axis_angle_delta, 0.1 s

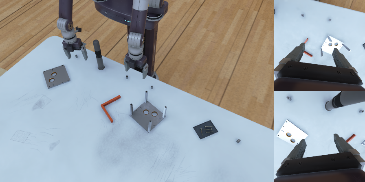R 468 -93 949, 1 8 -100, -35 93 7, 94. L 434 290 1000, 0 -1 -100, 0 100 -1, 94. Base. Camera 1066 669 1863, -50 -30 -81, -50 86 0

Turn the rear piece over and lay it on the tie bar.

right position: 3.7 -2.1 -2.7; rotation: 0.08 -0.33 0.94 5.1
left position: 0.0 0.0 0.0; rotation: 0.07 1.00 -0.01 0.1
base: 0.0 0.0 0.0
